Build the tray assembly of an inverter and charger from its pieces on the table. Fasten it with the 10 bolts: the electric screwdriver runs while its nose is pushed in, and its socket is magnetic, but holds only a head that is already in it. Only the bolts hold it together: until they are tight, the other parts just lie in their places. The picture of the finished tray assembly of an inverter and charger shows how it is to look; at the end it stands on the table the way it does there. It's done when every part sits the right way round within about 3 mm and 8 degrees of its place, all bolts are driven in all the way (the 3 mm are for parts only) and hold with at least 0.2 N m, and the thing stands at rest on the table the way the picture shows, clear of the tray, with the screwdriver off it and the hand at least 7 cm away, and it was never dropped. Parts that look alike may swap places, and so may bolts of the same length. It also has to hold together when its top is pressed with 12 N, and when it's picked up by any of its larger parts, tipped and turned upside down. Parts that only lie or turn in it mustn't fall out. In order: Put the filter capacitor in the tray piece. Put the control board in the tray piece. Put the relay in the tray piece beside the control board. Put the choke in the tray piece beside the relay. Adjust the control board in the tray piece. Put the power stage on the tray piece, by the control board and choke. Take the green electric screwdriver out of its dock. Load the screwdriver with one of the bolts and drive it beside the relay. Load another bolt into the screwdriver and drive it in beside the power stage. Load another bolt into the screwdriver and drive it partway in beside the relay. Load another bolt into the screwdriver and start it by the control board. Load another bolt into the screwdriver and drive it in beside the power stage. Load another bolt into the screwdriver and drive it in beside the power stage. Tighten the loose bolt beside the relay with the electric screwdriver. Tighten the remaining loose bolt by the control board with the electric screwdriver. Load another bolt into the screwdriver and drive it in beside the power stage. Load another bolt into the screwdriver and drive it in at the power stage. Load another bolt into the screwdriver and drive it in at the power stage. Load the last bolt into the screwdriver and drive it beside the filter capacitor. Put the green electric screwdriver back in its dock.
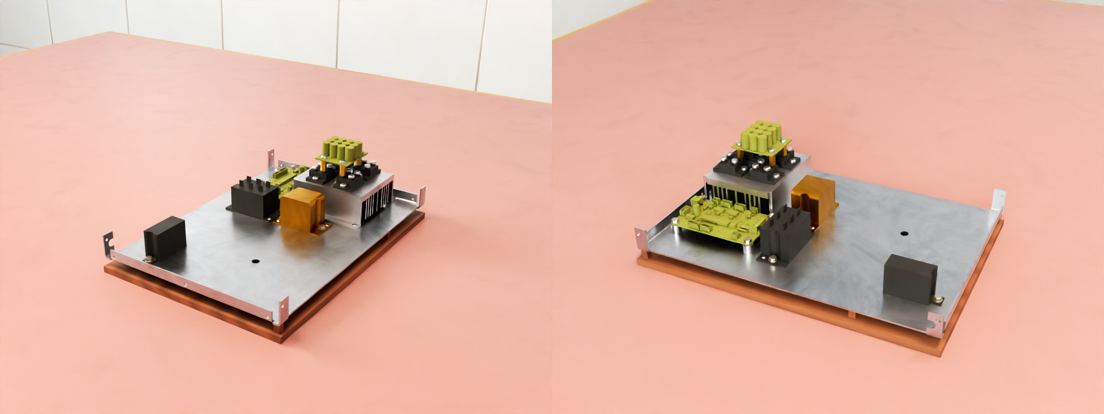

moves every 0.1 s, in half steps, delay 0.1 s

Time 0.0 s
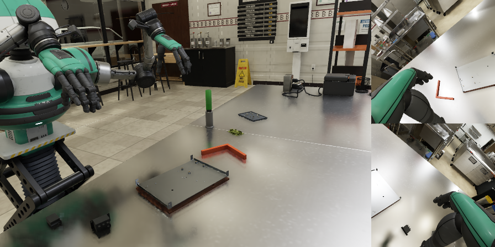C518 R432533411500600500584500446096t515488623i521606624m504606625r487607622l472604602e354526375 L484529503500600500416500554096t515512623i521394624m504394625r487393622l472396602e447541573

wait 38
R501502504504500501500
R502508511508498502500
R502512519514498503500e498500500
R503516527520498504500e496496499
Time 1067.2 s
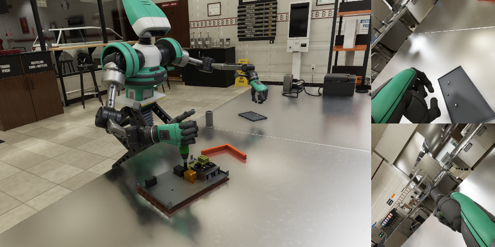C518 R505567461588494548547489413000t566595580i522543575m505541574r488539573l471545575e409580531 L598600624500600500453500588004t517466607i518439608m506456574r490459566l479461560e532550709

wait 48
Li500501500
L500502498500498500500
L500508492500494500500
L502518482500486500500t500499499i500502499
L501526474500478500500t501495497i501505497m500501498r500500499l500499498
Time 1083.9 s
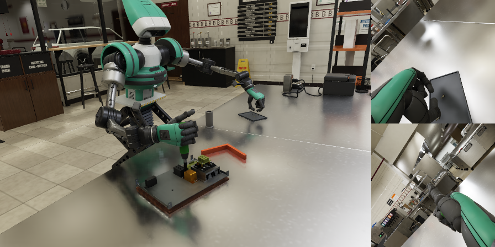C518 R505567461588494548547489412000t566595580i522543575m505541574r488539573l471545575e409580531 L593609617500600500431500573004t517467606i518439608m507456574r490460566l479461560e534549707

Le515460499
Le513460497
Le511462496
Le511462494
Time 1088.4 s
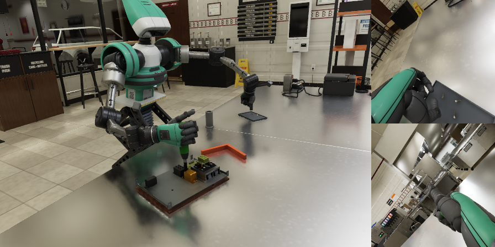C518 R505567461588494548547489412000t566595580i522543575m505541574r488539573l471545575e409580531 L588609627500600500499500400005t517468606i518438608m507456574r490460566l479461560e545534669

L499498504500484500500
hold
hold
hold
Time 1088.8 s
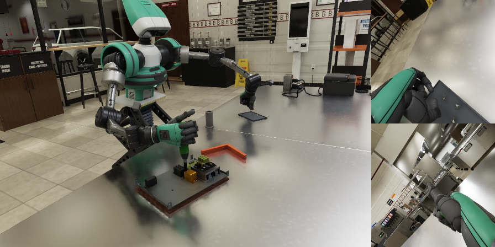C518 R505567461588494548547489412000t566595580i522543575m505541574r488539573l471545575e409580531 L588609627500600500504500400005t517468606i518438608m507456574r490460566l479461560e545534669

hold
hold
hold
hold
hold
hold
hold
L498500500
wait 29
R500496500 L502502500500498500500
R500492500 L504506501500492500500
R500486500 L508512500500484500500
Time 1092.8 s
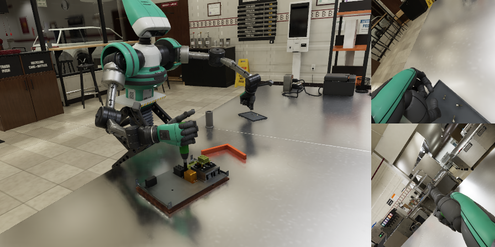C518 R505567461588494548547489412000t566595580i522543575m505541574r488539573l471545575e409580531 L588610627500600500505500400005t517468606i518438608m507456574r490460566l479461560e545535668

R500482500 L513518498500476500500
R500482502 L513522498500476500500
L508524500500482500500
L506520499500490500500
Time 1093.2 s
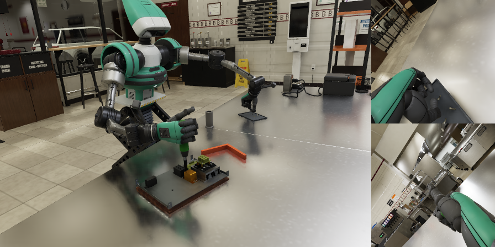C518 R505564461588494548547489412000t566595580i522543575m505541574r488539573l471545575e408580531 L590614627500600500521500402005t517468606i518438608m507456574r490460566l479461560e543539662

L502514500
L502506500
hold
hold
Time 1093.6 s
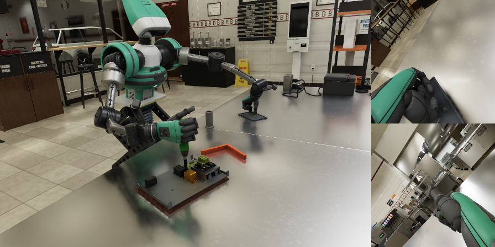C518 R505564461588494548547489412000t566595580i522543575m505541574r488539573l471545575e408580531 L591616627500600500523500403005t517468606i518438608m507456574r490460566l479461560e543540660

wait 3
L498500502
hold
L500500500
hold
